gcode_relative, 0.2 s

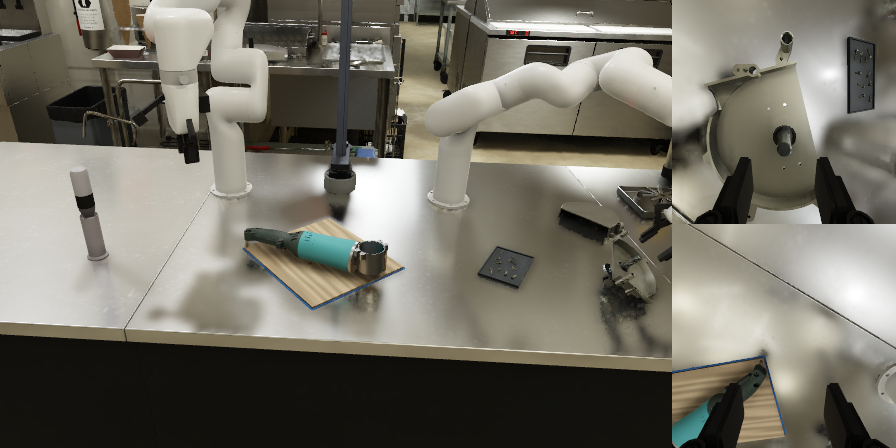R 399 -330 261, 0 0 -100, -87 -49 0, 60. L 475 715 118, -5 -61 -79, -45 -70 56, 47. Camera 1468 48 674, -88 -3 -48, -5 100 3

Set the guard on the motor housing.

T1 G91 G1 X0.0 Y-0.1 Z0.0
T2 G91 G1 X-0.5 Y-1.6 Z-2.3 A0.0 B0.0 C0.0 S46.7
